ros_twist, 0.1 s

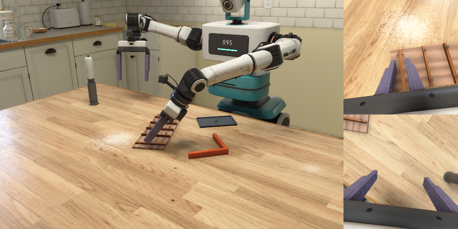R 424 -328 889, 21 11 -97, 46 -89 0, 117. L 706 41 794, 29 -54 -79, -88 -47 0, 24. Base. Camera 1455 799 1275, -71 -62 -35, -65 76 -3

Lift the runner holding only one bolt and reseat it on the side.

right_twist: {linear: {x: 0.000, y: 0.000, z: 0.000}, angular: {x: 0.00, y: 0.00, z: 0.00}}
right_gripper: {position: 0.117}
left_twist: {linear: {x: 0.000, y: 0.000, z: -0.021}, angular: {x: 0.00, y: 0.00, z: 0.00}}
left_gripper: {position: 0.024}
cmd_vel: {linear: {x: 0.000, y: 0.000}, angular: {z: 0.00}}
